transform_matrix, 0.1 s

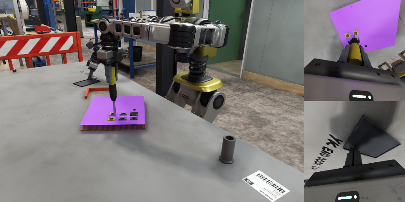R 370 -569 18, 34 -20 -92, 49 87 0, 2. L 477 71 199, 0 0 -100, -87 -50 0, 30. Base. Camera 836 921 485, -50 -77 -39, -84 55 0
right matrix: -0.801 0.490 0.343 0.370 0.449 0.871 -0.198 -0.569 -0.396 -0.004 -0.918 0.018; gripper: 0.002
left matrix: 0.498 -0.867 0.002 0.477 -0.867 -0.498 0.004 0.071 -0.003 -0.004 -1.000 0.199; gripper: 0.030
base: 0.000 0.000 0.000

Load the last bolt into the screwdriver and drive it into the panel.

right matrix: -0.802 0.490 0.341 0.370 0.449 0.872 -0.196 -0.569 -0.394 -0.004 -0.919 0.024; gripper: 0.000
left matrix: 0.498 -0.867 -0.002 0.477 -0.867 -0.498 0.002 0.071 -0.003 0.001 -1.000 0.195; gripper: 0.020
